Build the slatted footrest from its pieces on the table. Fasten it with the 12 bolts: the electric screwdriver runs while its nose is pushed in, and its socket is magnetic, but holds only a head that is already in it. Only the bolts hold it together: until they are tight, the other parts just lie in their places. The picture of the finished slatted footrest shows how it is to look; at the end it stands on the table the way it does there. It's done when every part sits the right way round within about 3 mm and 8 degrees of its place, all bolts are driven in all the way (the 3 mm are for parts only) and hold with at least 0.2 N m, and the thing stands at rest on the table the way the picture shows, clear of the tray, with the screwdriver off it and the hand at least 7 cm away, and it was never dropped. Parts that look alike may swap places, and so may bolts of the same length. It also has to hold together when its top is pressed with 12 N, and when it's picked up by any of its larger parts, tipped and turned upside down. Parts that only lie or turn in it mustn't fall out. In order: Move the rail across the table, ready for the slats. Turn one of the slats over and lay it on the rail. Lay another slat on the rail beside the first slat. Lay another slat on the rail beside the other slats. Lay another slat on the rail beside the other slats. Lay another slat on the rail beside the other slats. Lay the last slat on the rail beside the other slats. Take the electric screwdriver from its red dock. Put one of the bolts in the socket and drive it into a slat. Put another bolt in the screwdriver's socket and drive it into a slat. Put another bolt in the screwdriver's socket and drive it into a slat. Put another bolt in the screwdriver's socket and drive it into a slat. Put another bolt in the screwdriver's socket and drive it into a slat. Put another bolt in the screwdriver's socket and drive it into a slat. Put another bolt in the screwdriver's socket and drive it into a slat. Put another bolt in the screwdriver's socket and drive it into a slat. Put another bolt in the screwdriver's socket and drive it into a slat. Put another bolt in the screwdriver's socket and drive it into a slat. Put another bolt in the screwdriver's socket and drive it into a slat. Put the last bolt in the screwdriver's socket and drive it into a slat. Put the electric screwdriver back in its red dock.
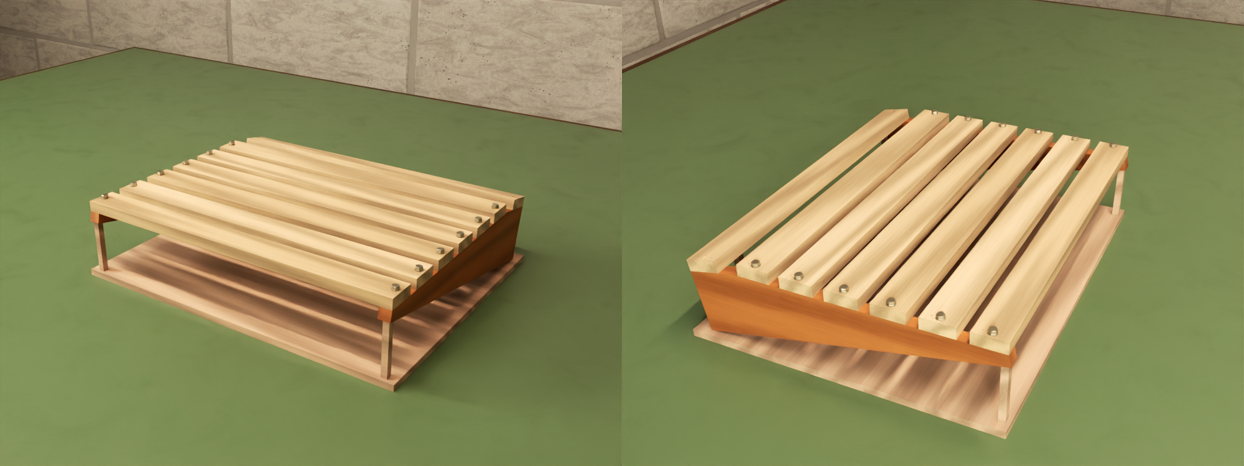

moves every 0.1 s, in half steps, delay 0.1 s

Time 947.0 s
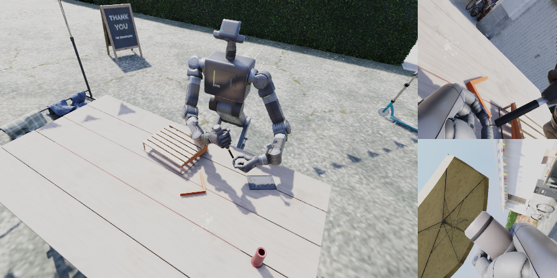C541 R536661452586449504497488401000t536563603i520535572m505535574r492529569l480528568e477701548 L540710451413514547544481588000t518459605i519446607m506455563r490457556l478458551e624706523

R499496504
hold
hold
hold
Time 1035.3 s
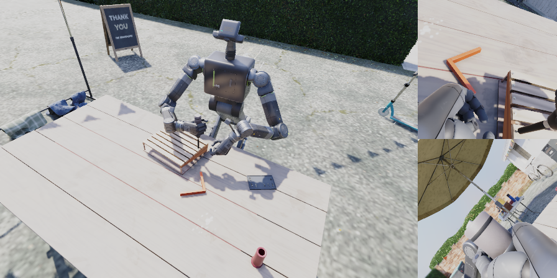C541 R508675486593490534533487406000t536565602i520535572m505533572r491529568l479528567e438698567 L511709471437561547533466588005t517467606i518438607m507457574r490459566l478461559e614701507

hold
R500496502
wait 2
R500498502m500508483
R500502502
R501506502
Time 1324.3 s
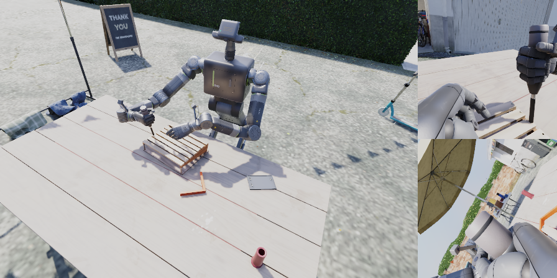C541 R433676506592473530533508406000t536563603i519535571m505534571r491529567l479528566e427693576 L459700490445573541574520564029t515486624i515427625m507456574r490460566l479460559e576701501

R482504450537500483500i502510484 L607508459488514491500t500491500i500511500
R483504454535500484500 L605512458486514490500t500491500i500511500
R489502470524500487500 L605514458486514490500t500490500i500505500
R497496489 L605516460486514490500t500490500i500505500
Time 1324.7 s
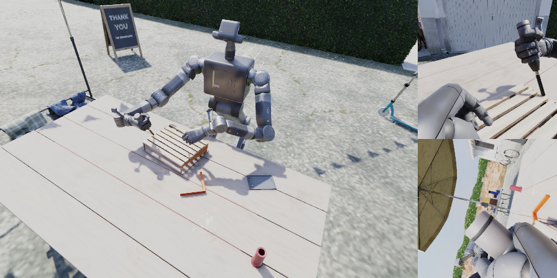C541 R429677497589460523534523409000t536563603i520535571m505534571r491529567l479528566e426688570 L477702482452579539580521556013t515476624i515439626m507456574r490460566l479460559e590698497

R502486500 L604516462486514490500t500490500i500502500
R503476503m500509487 L604516462486514490500t500496499i501509498m500500499
R503474503 L605516460486514490500t501487495i503517494m500500497r500500497l500500498
R502474500502502500500 L603516460486514490500t503478491i505524489
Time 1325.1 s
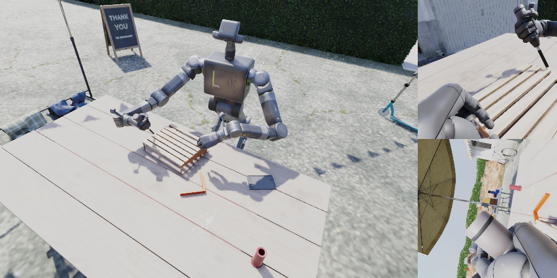C541 R428675496588457522535525410000t536563603i520535571m505534571r491529567l479528566e426687568 L501706473462586534587521545000t515465623i517449624m507456573r490460565l479460559e611692497

R504464499 L605516458484514490500t503479491i504519490m500500497r500500497l501500497
R511452497500502500500 L607516461486512488500m500500497r500500497
R527450492496504499500 L609518461486512488500m500500497r500500497l501499498
R543456484494506499500 L611518462486514490500t503485494i503513493m500500497r500500497l500500498
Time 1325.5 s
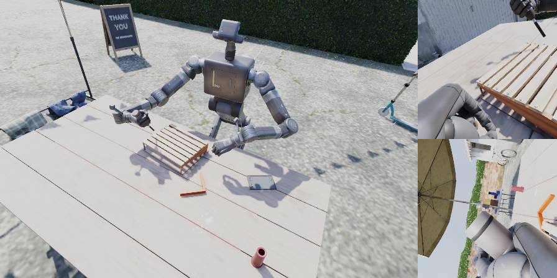C541 R430667495588457521533525409000t536563603i520535571m505534571r491529567l479528566e426688570 L522710465471592528592518535000t515461622i517452622m507456569r490460561l479460556e625686500

R566466477492508498500 L611516462484514490500t500503503i498490503m500500505r500500505l500501504
R583472471490512498500e528540511 L609516461486514490500m500500502r499499504
R599482467489514495500 L607518461486514490500t500503502m500500502r499499504
R606490465489514495500 L603520460486514490500m500500502r500500502
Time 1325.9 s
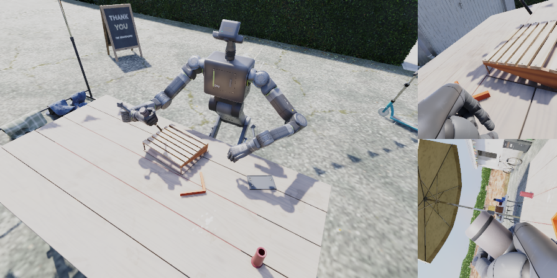C541 R443662490588456518529519406000t536563603i520535571m505534571r491529567l479528566e430694572 L541713458478595522595516526000t515463624i516444625m507456572r490460565l479461559e633681503

R608494463489514495500 L603520460484514488500e534468513
R608490463486514497500 L603518460484514488500
R606488463486516497500 L602516464484512490500
R608488463488516497500 L603516466486512490500
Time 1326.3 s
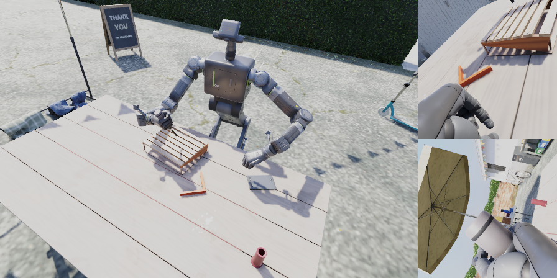C541 R464661482588454514520510403000t536563603i520535571m505534571r491529567l479528566e441703571 L562718449487598513598511515000t515464624i516442625m507456574r490460566l479461560e640675505

R608490463489514495500e551524486 L603516466484514490500
R608490463489514495500e545516485 L602514464484514488500
R604492462489514495500e550514482 L591514467486512488500
R602490462488516497500e549508477 L577510472488510491500
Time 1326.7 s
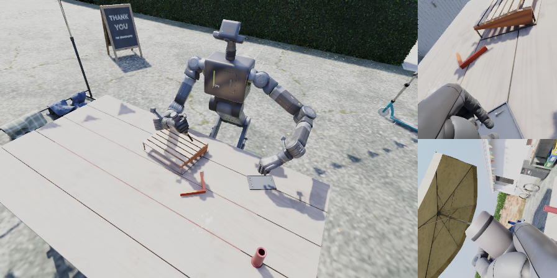C541 R488659473587451509510500400000t536563603i520535571m505534571r491529567l479528566e455708567 L585722441495600503600505505000t515464624i516442625m507456574r490460566l479461560e645670508

R593490466488514497500i502510485e548506475 L556508481491508494500
R581490473490512498500 L538502487
R559492480494508499500 L520498495497502497500
R538494487496506499500
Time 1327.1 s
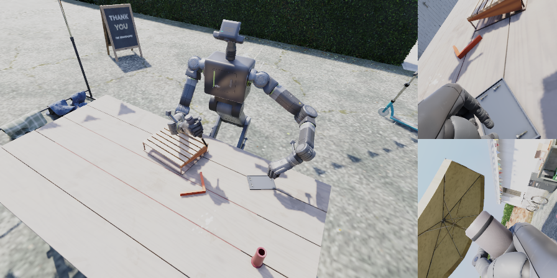C541 R505657466586449505502493400000t536563603i520535571m505534571r491529567l479528566e465710562 L594723437498600499600502501000t515464624i516442625m507456574r490460566l479461560e645670508

R518496494
L497496503500500500500
hold
hold
hold
